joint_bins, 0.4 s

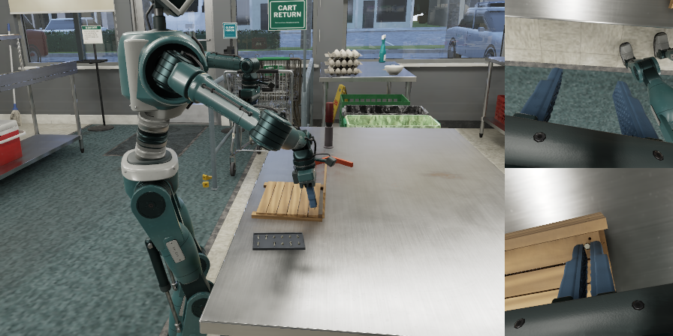R joints 58 39 -91 96 50 -72 86, 458 -189 55, 19 -8 -98, -37 -93 1, 6. L joints 72 76 -80 119 83 -85 13, 373 336 230, 0 0 -100, -50 -86 1, 56. Torso joints 476. Base. Camera -9 -1483 631, 19 93 -32, 98 -21 -2

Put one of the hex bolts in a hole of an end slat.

124 123 126 120 124 127 130 1 128 128 128 128 128 128 128 130 128 128 128 128
